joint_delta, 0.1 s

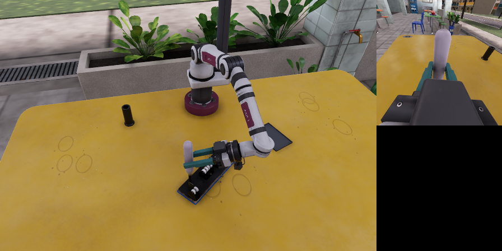R joints -8 67 59 -104 117 91, 480 -152 167, -20 -93 -30, -98 21 -1, 29. Camera 1053 -237 860, -73 11 -68, 18 98 -2

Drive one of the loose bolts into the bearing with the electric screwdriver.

R501497504502499500471
